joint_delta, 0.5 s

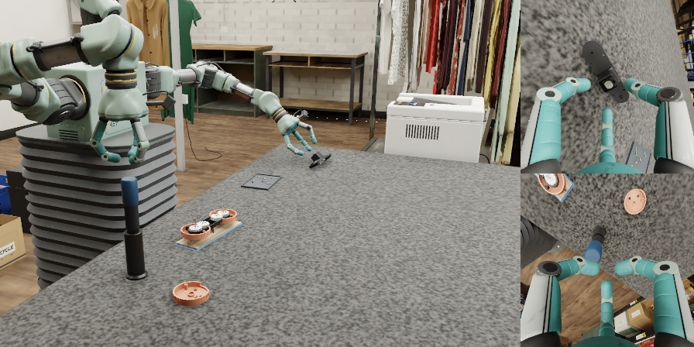R joints 131 63 -115 92 -117 126 -118, 450 -436 271, 0 0 -100, 17 -99 0, 25, tips 0 -21 133, 18 10 133, -18 10 132. L joints 89 91 -110 89 -76 26 -34, 500 596 64, 74 -11 -67, 66 -13 74, 57, tips 0 37 146, 32 -18 147, -32 -18 147. Torso joints 267. Base. Camera 1090 -1253 555, -37 88 -30, 92 39 0

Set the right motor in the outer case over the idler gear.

Rt500500500i500500500m500500500 L475458490456580469454501t500500500i500500500m500500500 B500500500
